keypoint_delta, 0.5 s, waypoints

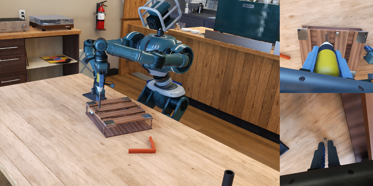R -198 784 1771, 0 100 0, 38 0 -92, 8. L -163 550 1520, 2 100 -1, -31 1 95, 35. Base. Camera 803, 3 36 93, 100 -8 0

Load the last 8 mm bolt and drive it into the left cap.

R502503501497499504501499496 L503512500511500467489501533 B500500500
